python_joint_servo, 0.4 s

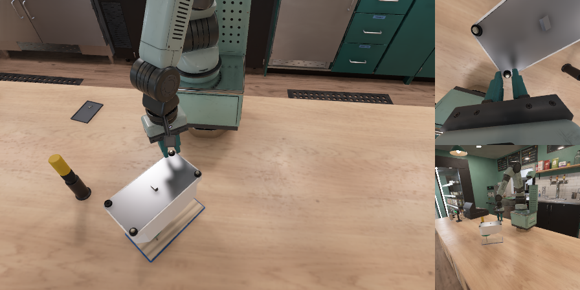R joints -27 21 -36 137 27 28 116, 320 -58 216, 0 0 -100, 54 -84 0, 22. Camera 726 97 756, -62 -5 -78, -8 100 1
arm.servo_j([-0.470, 0.374, -0.631, 2.389, 0.473, 0.486, 2.024])
arm.gripper.move(0.022)

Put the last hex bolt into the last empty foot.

arm.servo_j([-0.341, 0.373, -0.657, 2.368, 0.468, 0.511, 1.920])
